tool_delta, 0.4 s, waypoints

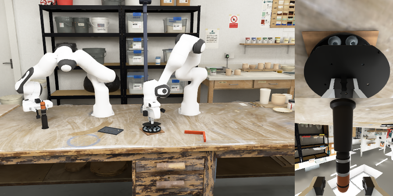R -760 497 1688, 63 21 -75, 76 0 65, 55. L 26 554 1586, 5 99 -11, 43 -12 -89, 7. Camera 618, 0 24 97, 100 0 0

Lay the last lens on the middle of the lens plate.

R500500500 L500498513500500500493
